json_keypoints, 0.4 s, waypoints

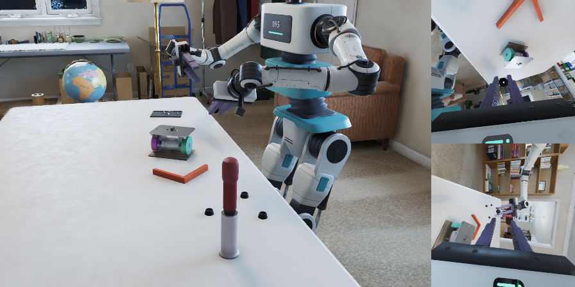R 451 -51 284, 0 97 -23, 15 23 96, 41. L 466 181 202, 6 -81 -59, 98 -6 18, 24. Base. Camera 981 1400 572, -36 -87 -34, -92 39 0
{"right": {"points": [450.8, -167.6, 311.7, 446.4, -57.9, 254.2, 455.5, -43.8, 313.4]}, "left": {"points": [459.2, 277.7, 272.2, 487.9, 179.6, 205.6, 444.5, 182.2, 197.7]}, "base": [0.0, 0.0, 0.000]}

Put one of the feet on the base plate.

{"right": {"points": [450.7, -167.8, 312.1, 446.4, -58.2, 254.4, 455.4, -44.0, 313.5]}, "left": {"points": [458.8, 184.4, 281.4, 465.0, 71.3, 240.4, 445.0, 71.9, 240.9]}, "base": [-0.1, -0.1, 0.000]}
